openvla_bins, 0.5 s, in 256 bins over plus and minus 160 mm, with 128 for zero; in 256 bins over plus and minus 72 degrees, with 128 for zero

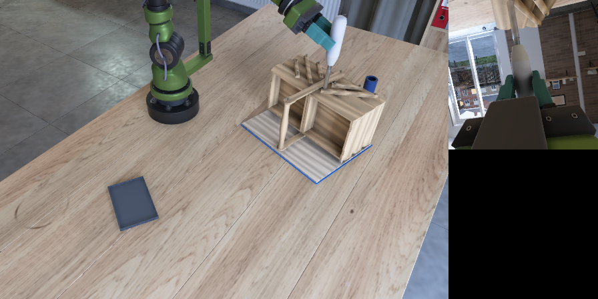R 266 -269 939, 73 68 -8, 59 -56 59, 33. Camera 1533, 1 -72 -69

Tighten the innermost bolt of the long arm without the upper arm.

125 129 129 128 128 128 0
